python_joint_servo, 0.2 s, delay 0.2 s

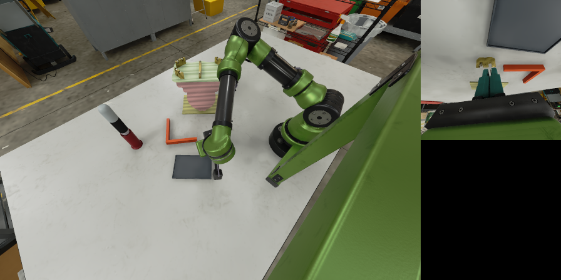R joints -10 66 82 121 -130 128 106, 220 270 826, 46 -29 -84, 44 90 -7, 6. Camera 28 452 1291, 36 -36 -86, -71 -71 0
arm.servo_j([-0.182, 1.148, 1.432, 2.111, -2.267, 2.239, 1.856])
arm.gripper.move(0.006)

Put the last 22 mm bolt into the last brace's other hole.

arm.servo_j([-0.184, 1.191, 1.394, 2.135, -2.327, 2.229, 1.991])
arm.gripper.move(0.004)
